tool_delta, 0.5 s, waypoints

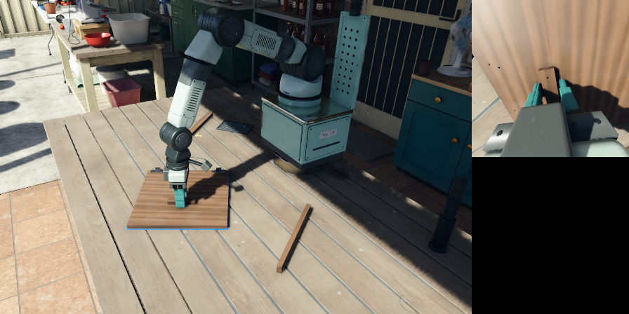R -170 704 968, 0 100 0, 0 0 100, 37. Camera 729, 0 49 87, 100 0 0

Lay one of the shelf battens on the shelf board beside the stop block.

R499500487500500501497
